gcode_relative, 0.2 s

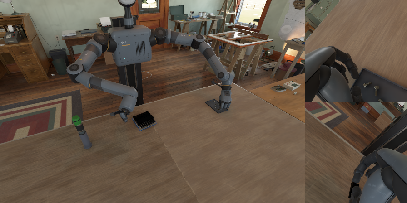R 464 -198 54, 0 0 -100, -100 -3 0, 0, tips 17 34 107, 25 55 109, 6 45 63, -14 43 57. L 595 480 24, 0 -1 -100, -87 49 0, 5, tips 17 -31 108, 25 -61 109, 6 -44 75, -13 -40 67. Base. Camera 1181 -288 722, -74 30 -60, 38 92 -2

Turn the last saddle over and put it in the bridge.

T1 G91 G1 X-8.1 Y36.7 Z15.1 A0.0 B-0.2 C-1.6 S0.3
T2 G91 G1 X0.0 Y0.0 Z0.0 A0.0 B0.0 C0.0 S4.4
